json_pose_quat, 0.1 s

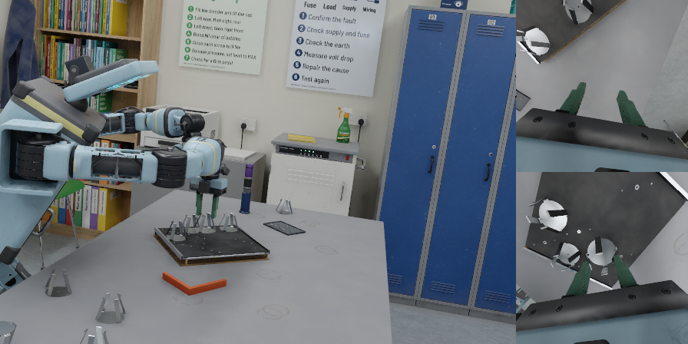R 549 32 136, 0 0 -100, 87 -50 0, 43. L 501 334 182, 0 0 -100, -88 48 0, 58. Base. Camera 344 -1749 649, 20 96 -20, 98 -18 11
{"right": {"position": [0.549, 0.032, 0.136], "rotation": [0.000, -0.865, -0.502, -0.002], "gripper": 0.043}, "left": {"position": [0.501, 0.334, 0.182], "rotation": [0.001, 0.510, -0.860, -0.002], "gripper": 0.058}, "base": [0.000, 0.000, 0.000]}

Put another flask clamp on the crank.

{"right": {"position": [0.548, 0.036, 0.115], "rotation": [0.002, -0.863, -0.506, -0.003], "gripper": 0.033}}
